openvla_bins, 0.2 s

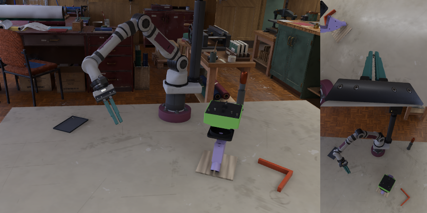R -162 54 1146, 45 89 -4, -87 43 -24, 6. Camera 674, 3 -91 -40

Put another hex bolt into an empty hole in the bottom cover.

161 122 112 112 106 111 0
